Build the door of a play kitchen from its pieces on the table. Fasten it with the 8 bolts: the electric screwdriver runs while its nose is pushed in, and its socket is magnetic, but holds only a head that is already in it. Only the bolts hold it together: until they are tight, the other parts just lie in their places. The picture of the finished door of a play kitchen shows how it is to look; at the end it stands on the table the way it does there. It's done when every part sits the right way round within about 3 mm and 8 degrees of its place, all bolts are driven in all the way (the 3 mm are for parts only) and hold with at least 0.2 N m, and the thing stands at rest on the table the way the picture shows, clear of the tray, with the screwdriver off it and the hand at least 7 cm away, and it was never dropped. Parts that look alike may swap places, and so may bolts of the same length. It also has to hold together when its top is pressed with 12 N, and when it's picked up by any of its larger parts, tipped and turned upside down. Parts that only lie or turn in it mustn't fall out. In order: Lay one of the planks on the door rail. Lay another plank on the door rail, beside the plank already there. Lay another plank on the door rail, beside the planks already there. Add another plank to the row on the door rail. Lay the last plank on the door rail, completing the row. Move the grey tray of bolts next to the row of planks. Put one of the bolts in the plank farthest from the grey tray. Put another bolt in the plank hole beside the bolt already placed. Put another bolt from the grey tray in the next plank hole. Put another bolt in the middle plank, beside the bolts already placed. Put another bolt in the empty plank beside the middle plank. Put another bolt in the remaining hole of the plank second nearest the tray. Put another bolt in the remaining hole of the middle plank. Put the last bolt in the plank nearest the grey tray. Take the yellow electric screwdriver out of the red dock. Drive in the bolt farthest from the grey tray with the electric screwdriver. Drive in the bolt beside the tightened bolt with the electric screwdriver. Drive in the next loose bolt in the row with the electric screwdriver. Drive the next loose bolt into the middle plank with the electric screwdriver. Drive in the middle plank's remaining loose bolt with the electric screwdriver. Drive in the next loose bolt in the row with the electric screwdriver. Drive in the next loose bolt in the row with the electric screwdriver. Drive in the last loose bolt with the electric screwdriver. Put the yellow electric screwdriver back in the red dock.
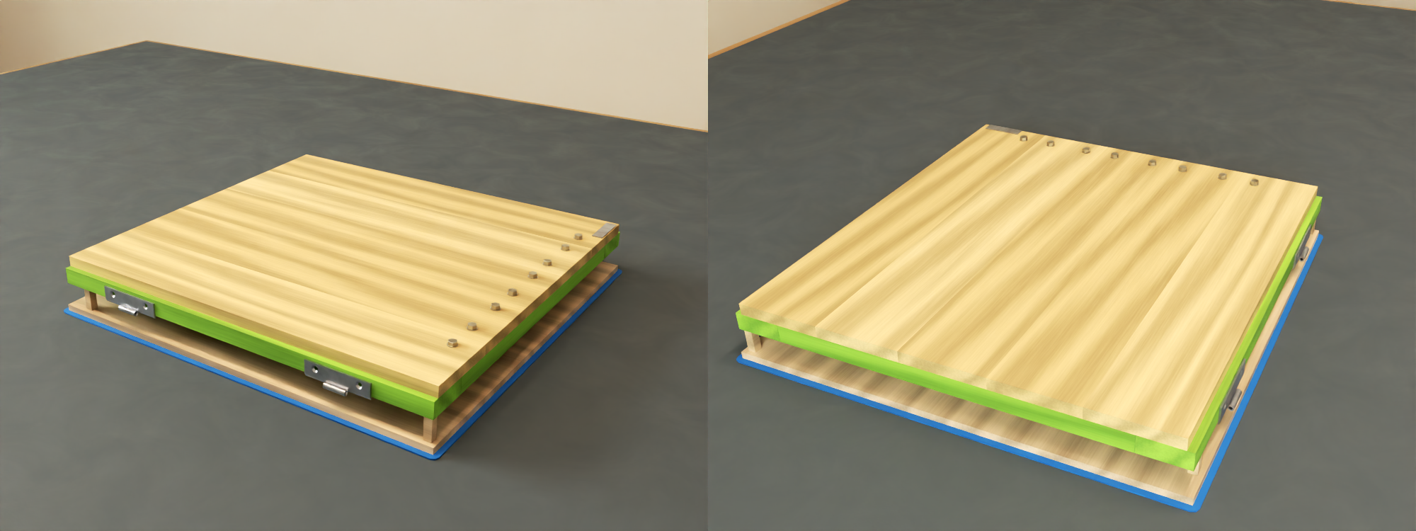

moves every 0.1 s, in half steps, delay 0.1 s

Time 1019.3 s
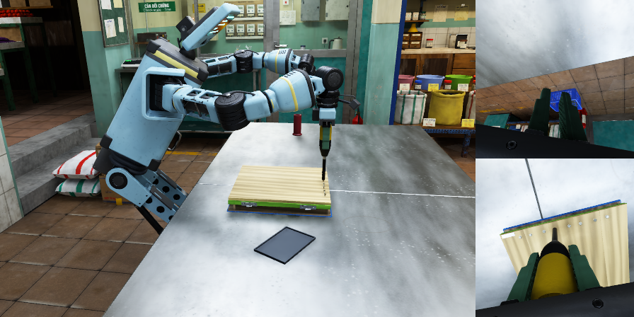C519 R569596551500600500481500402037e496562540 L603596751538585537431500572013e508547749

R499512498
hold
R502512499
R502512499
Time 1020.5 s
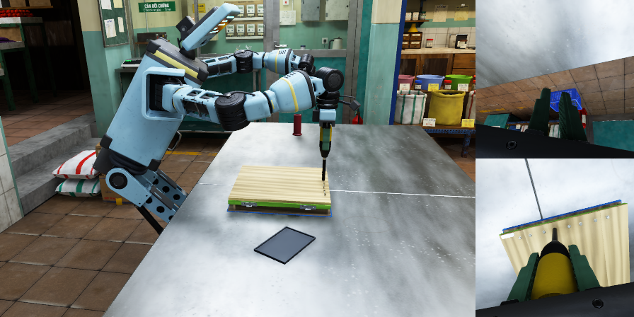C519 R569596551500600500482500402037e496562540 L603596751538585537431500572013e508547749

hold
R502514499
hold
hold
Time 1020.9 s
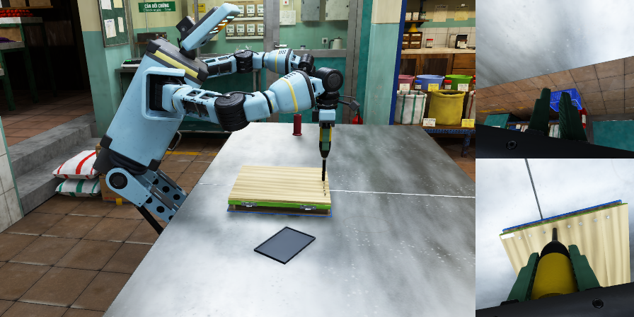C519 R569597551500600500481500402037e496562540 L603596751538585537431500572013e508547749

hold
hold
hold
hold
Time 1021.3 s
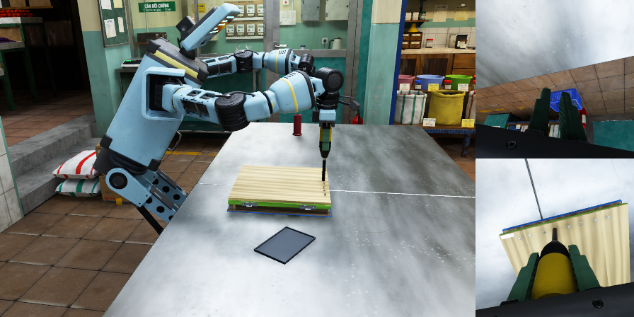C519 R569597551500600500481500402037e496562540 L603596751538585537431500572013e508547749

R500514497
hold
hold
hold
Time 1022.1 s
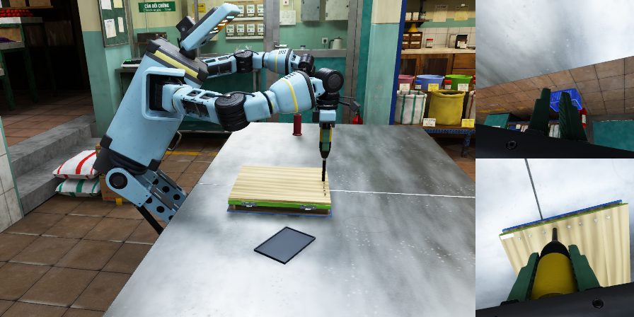C519 R569597551500600500482500402037e496562540 L603596751538585537431500572013e508547749

hold
R499514498
hold
hold
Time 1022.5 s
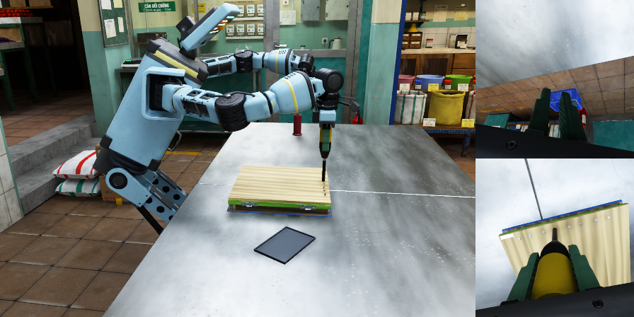C519 R569597551500600500482500402037e496562540 L603596751538585537431500572013e508547749

R502514499
hold
hold
hold
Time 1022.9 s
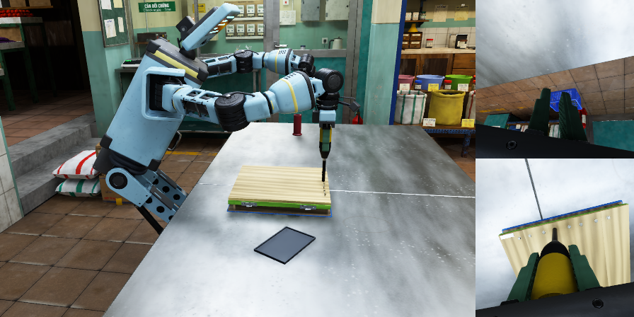C519 R569597551500600500482500402037e496562540 L603596751538585537431500572013e508547749

hold
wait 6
Re504534509
hold
hold
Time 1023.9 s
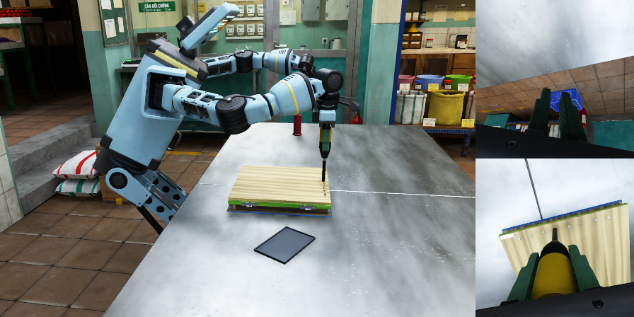C519 R569597551500600500482500402037e497565541 L603596751538585537431500572013e508546749

hold
hold
hold
hold
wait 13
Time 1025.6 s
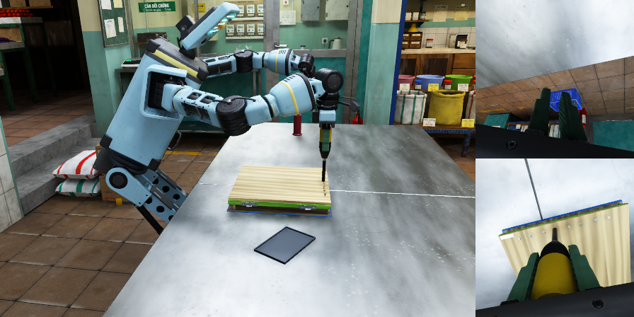C519 R569597551500600500481500402037e497566541 L603596751538585537431500572013e508546749

hold
hold
hold
hold
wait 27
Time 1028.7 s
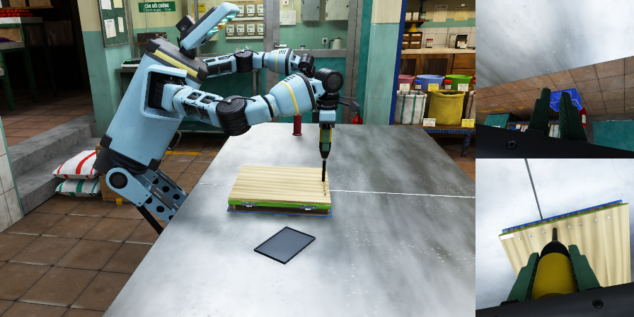C519 R569597551500600500481500402037e497566541 L603596751538585537431500572013e508546749

hold
hold
hold
hold
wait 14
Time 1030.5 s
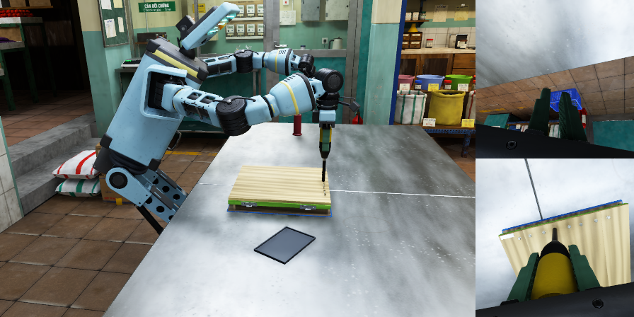C519 R569597551500600500481500402037e497566541 L603596751538585537431500572013e508546749

hold
hold
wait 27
R500512497
R500506497
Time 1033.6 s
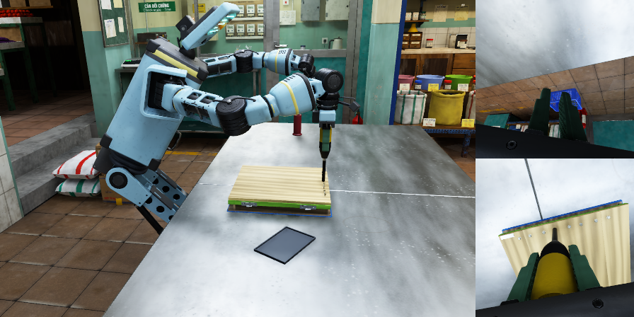C519 R569597551500600500481500402037e497566541 L603596751538585537431500572013e508546749

R500496497e498490497
R500486497e498478497
R499480496
R498470487e496472495
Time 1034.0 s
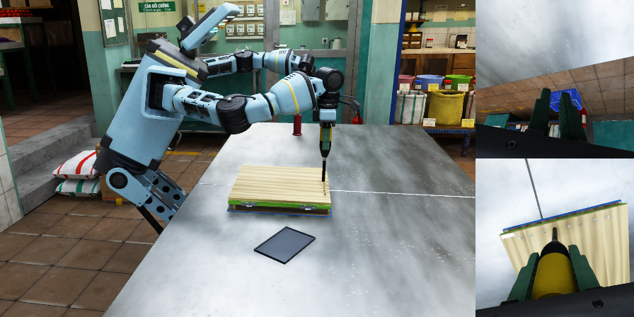C519 R569596551500600500482500402037e497564541 L603596751537585537431500572013e508546749

R496478478
R493488465
R495498464
R498502477
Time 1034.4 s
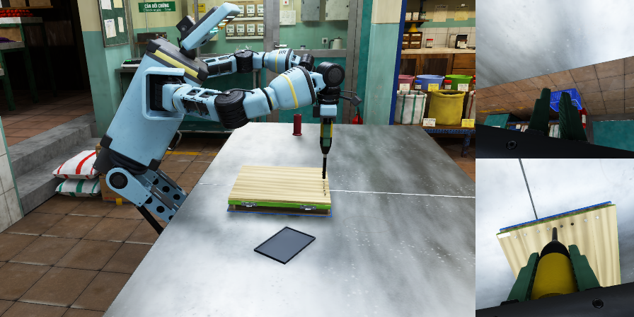C519 R569592546500600500481500402037e496560540 L603596751538585537431500572013e508546749

R498504491
hold
hold
hold
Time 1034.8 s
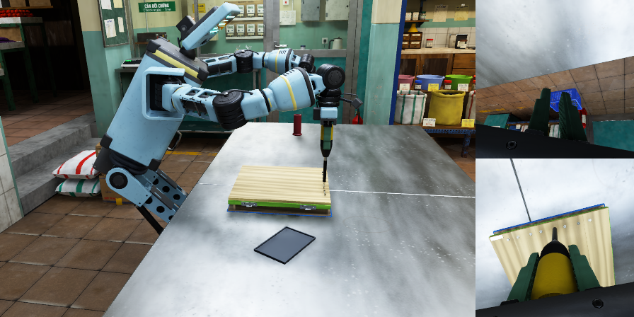C519 R568593543500600500481500402037e495560539 L603596751537585537431500572013e508546749

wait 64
R500500500
R500504503
R500510503
R500512503
R500512500
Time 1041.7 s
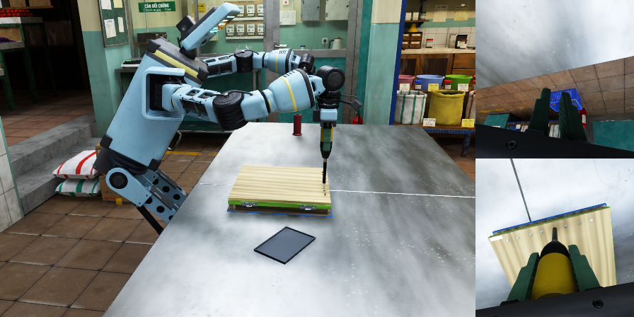C519 R568595543499600500481500402037e495561539 L603596751538585537431500572013e508546749

R500512500
R502512499
R502510499
hold
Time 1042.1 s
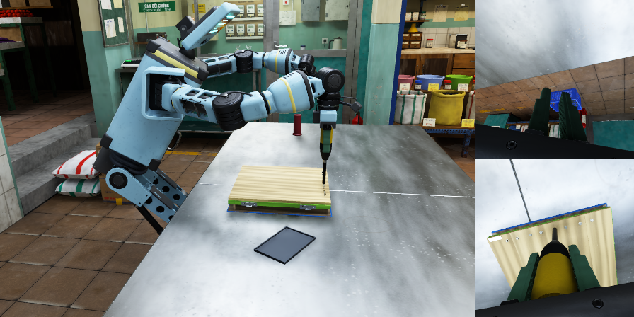C519 R568596543499600500481500402037e494561538 L603596751538585537431500572013e508546749

R502510499
R502512499
hold
hold
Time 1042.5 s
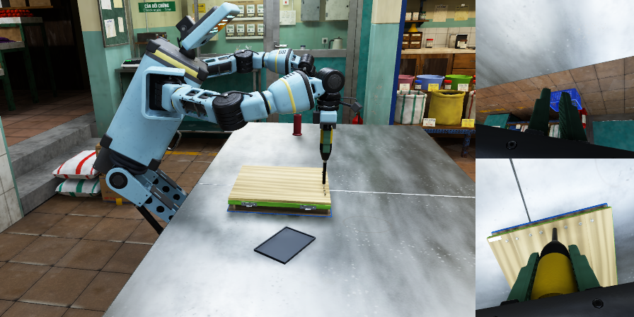C519 R568596543499600500481500402037e494561539 L603596751538585537431500572013e508546749

R502512499
hold
R502512499
hold
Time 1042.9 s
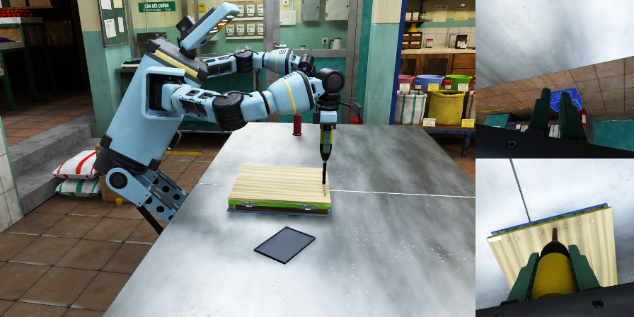C519 R568596543500600500481500402037e494562539 L603596751538585537431500572013e508546749

R502512499
hold
R502514499
hold
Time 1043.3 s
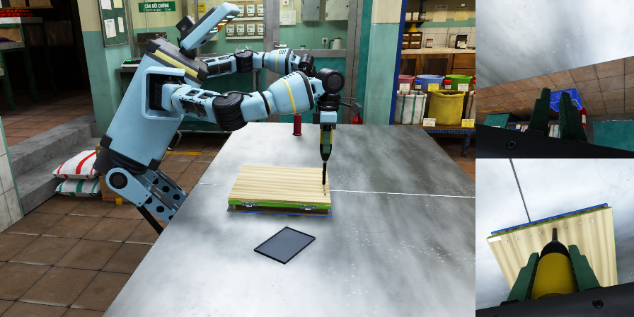C519 R568596543500600500481500402037e494562539 L603596751538585537431500572013e508546749

R502512499
hold
R502512499
hold
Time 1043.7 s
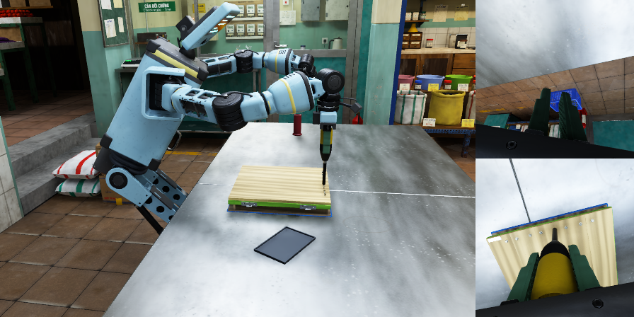C519 R568597543499600500481500402037e494562538 L603596751538585537431500572013e508546749

R502514499
hold
hold
hold
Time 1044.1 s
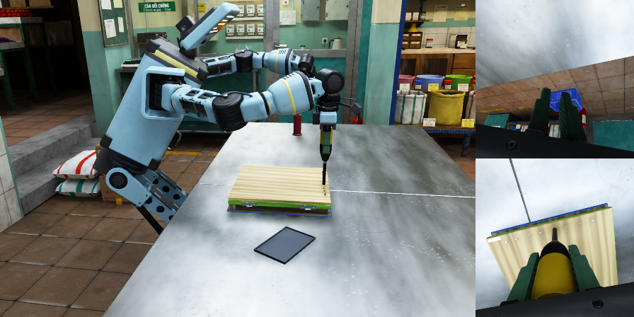C519 R568597543500600500481500402037e494562538 L603596751538585537431500572013e508546749

hold
hold
hold
hold
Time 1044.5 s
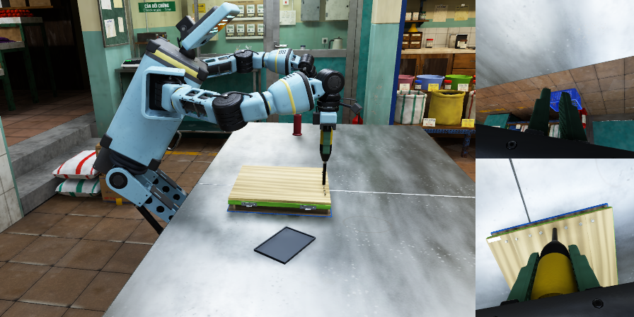C519 R568597543500600500481500402037e494562538 L603596751538585537431500572013e508546749

R502514499
hold
hold
hold
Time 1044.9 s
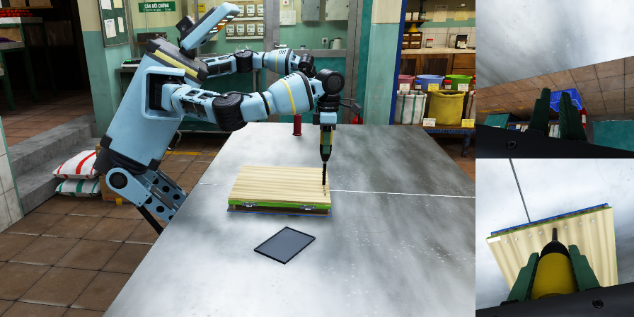C519 R568597543500600500481500402037e494562538 L603596751538585537431500572013e508546749

hold
hold
hold
R502514499
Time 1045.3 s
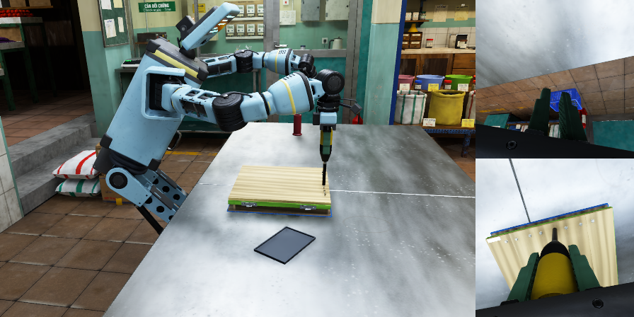C519 R568597543500600500481500402037e494562538 L603596751538585537431500572013e508546749

hold
hold
hold
hold
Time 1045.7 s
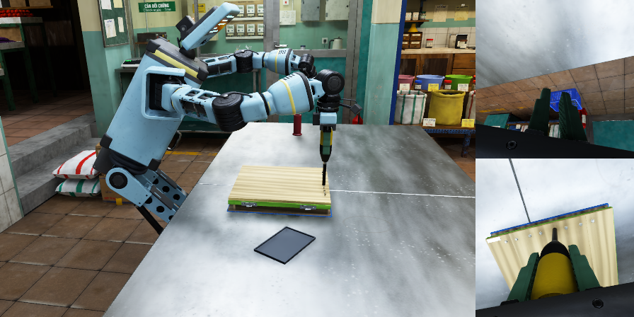C519 R568597543500600500481500402037e494562538 L603596751538585537431500572013e508546749

hold
R502514499
hold
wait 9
Re503532508
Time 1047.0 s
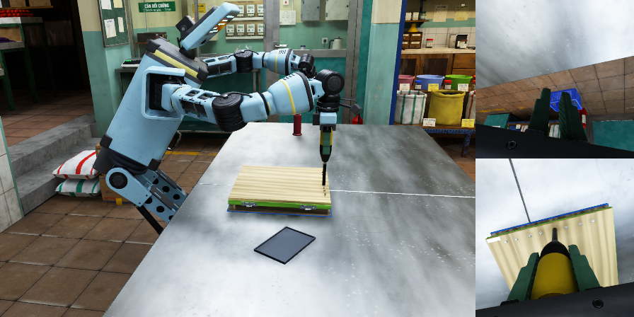C519 R568597543500600500481500402037e494562538 L603596751538585537431500572013e508546749

hold
hold
hold
hold
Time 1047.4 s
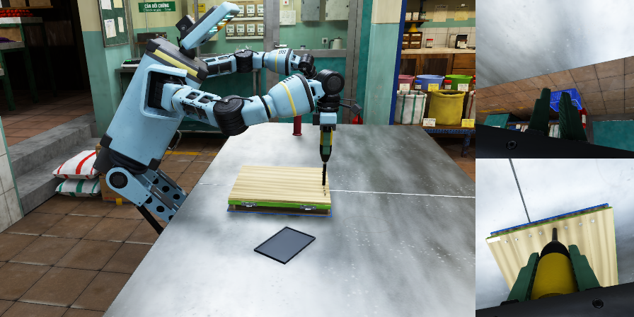C519 R568597543500600500481500402037e495565539 L603596751538585537431500572013e508546749

hold
hold
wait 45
R502510499
R502504499
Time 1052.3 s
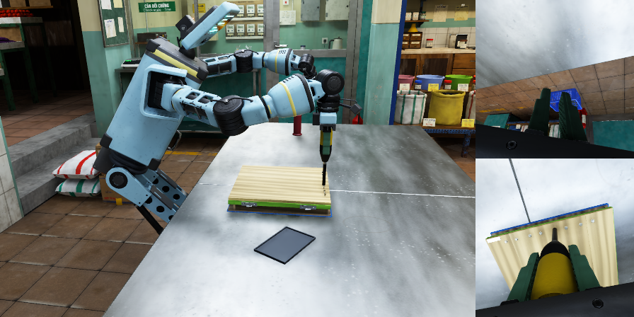C519 R568597543500600500481500402037e495565539 L603596751538585537431500572013e508546749

R503496500
R500486500
R500480497e498484497
R498470491
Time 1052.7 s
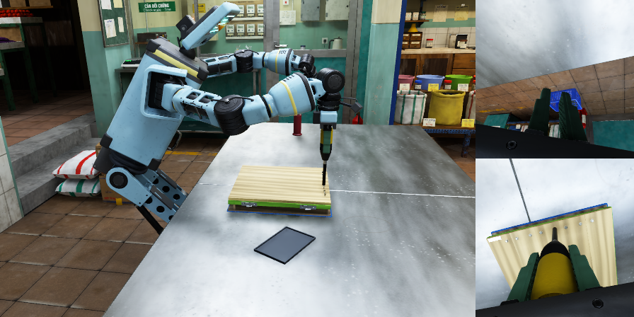C519 R568596543499600500482500402037e495565540 L603596751537585537431500572013e508546749

R496476481
R494490469
R494500472
R496504485
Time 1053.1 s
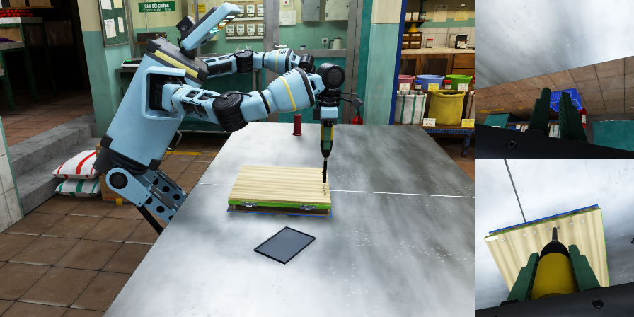C519 R567592538500600500481500402037e495562539 L603596751538585537431500572013e508546749

R499502496
hold
R500498500
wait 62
R498502501
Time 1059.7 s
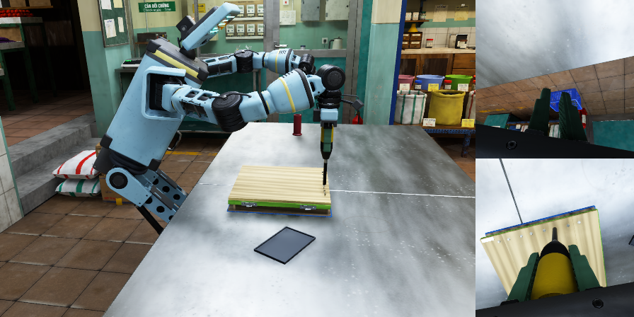C519 R567593537500600500481500402037e494562538 L603596751537585537431500572013e508546749

R498508501
R500510500
R500510500
R500514500
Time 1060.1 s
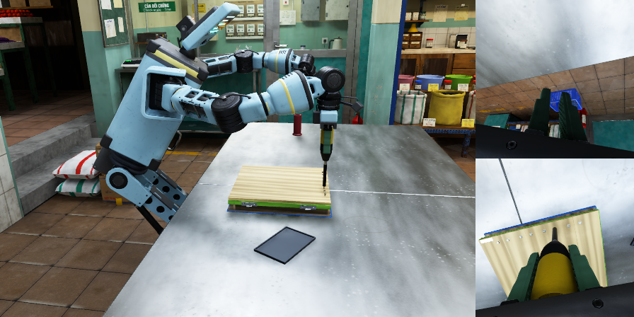C519 R567594537500600500481500402037e494562538 L603596751538585537431500572013e508546749

hold
R500510500
R500510500
R500510500
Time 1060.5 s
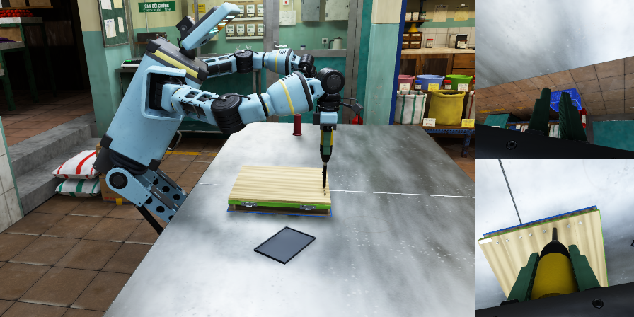C519 R567595537500600500481500402037e494563538 L603596751538585537431500572013e508546749

hold
R500512500
hold
R502512499
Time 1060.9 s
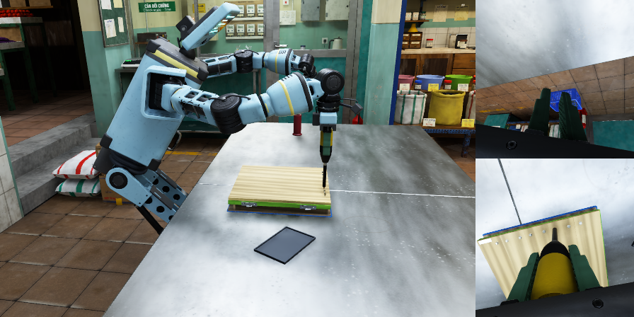C519 R567596537500600500481500402037e493563538 L603596751538585537431500572013e508546749

hold
R500512500
hold
R500512500
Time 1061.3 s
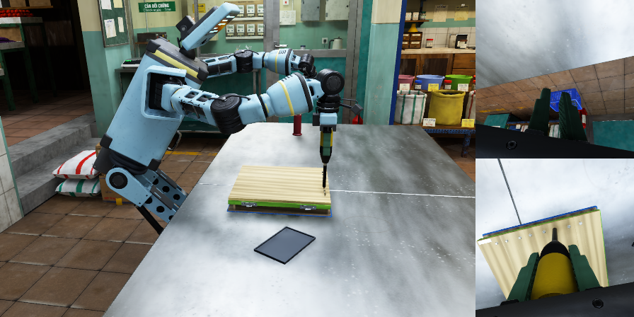C519 R567596537500600500481500402037e493563538 L603596751538585537431500572013e508546749

hold
R502512499
R502514499
hold
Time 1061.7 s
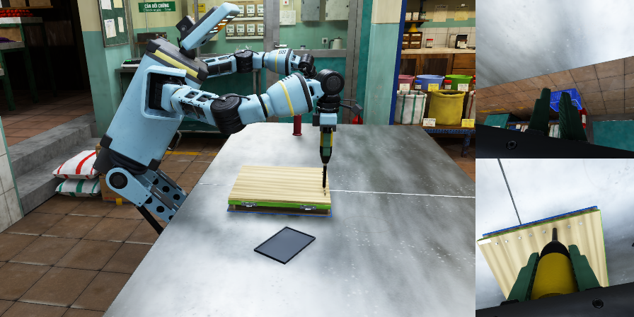C519 R567596537500600500481500402037e493563538 L603596751538585537431500572013e508546749

hold
hold
hold
hold
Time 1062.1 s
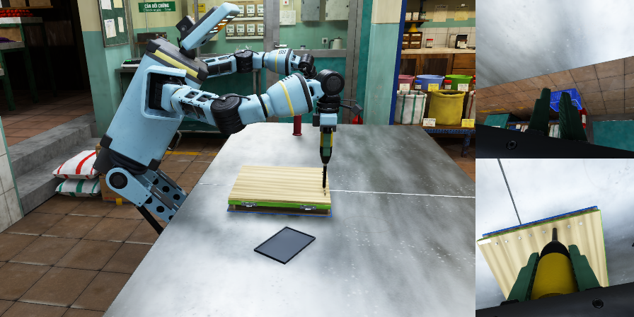C519 R567597537500600500481500402037e493563538 L603596751538585537431500572013e508546749

hold
R500514500
hold
hold
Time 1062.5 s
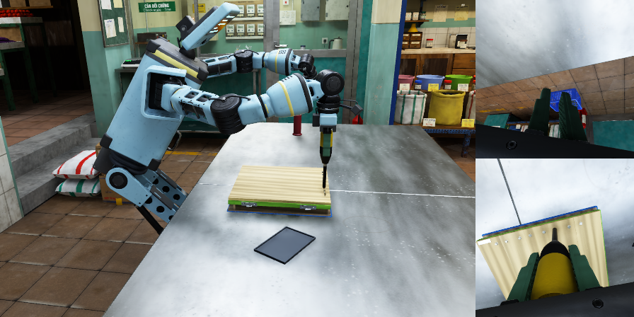C519 R567597537500600500481500402037e493564538 L603596751538585537431500572013e508546749

hold
hold
hold
hold
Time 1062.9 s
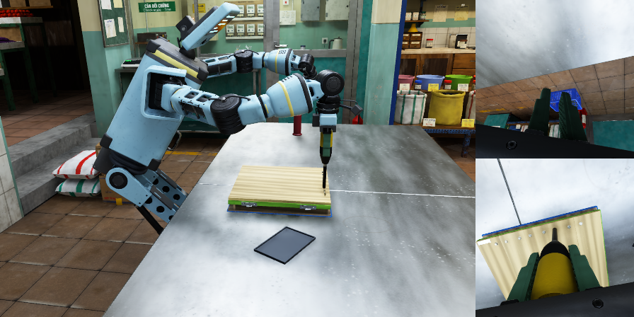C519 R567597537500600500481500402037e493564538 L603596751538585537431500572013e508546749

R502514499
hold
hold
hold
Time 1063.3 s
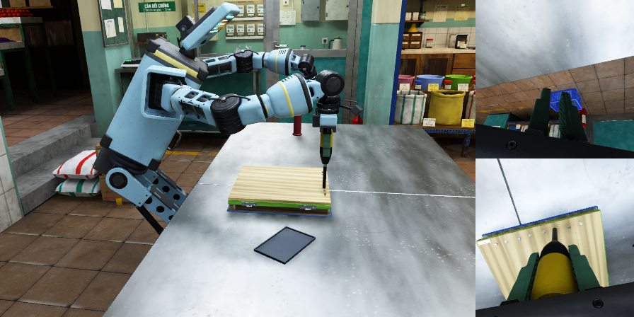C519 R567597537500600500481500402037e493564538 L603596751538585537431500572013e508546749

hold
hold
R500514500
hold
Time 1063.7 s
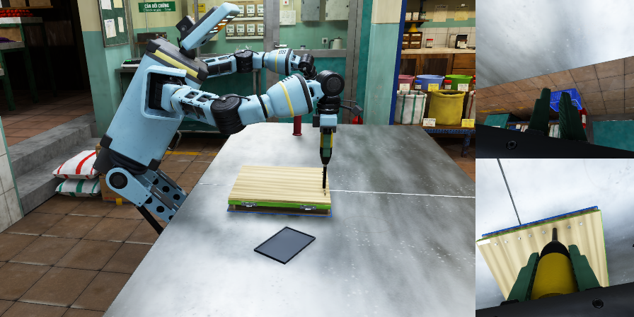C519 R567597537500600500481500402037e493564538 L603596751538585537431500572013e508546749

hold
hold
hold
hold
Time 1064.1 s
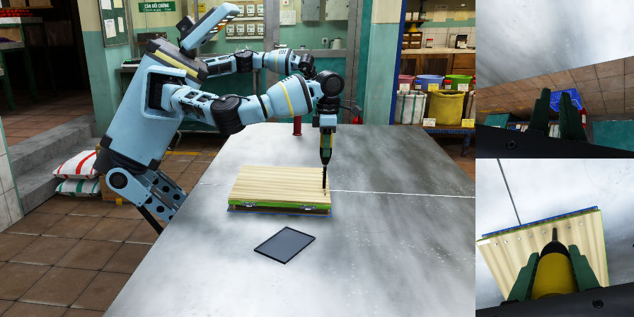C519 R567597537500600500481500402037e493564537 L603596751538585537431500572013e508546749

hold
hold
R500514500
hold
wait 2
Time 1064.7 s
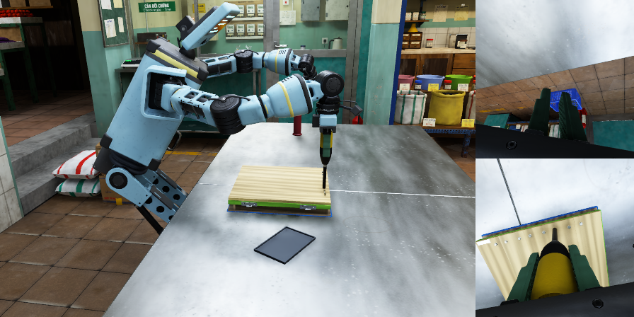C519 R567597537500600500481500402037e493564537 L603596751538585537431500572013e508546749

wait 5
Re501516504
hold
hold
hold
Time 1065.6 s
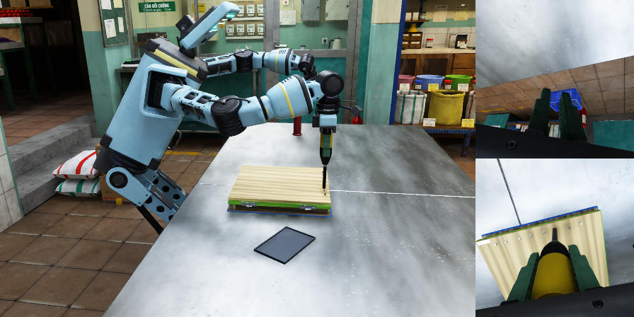C519 R567597537500600499481500402037e493565538 L603596751538585537431500572013e508546749

hold
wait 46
R502512499
R502508499
R500500500
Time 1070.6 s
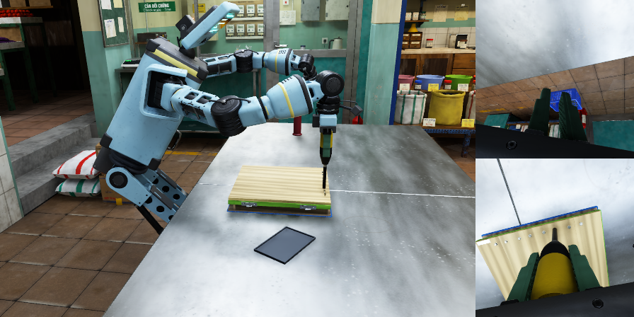C519 R567597537500600500481500402037e494565538 L603596751538585537431500572013e508546749

R500490500
R500482497
R498474491e498478497
R496472481
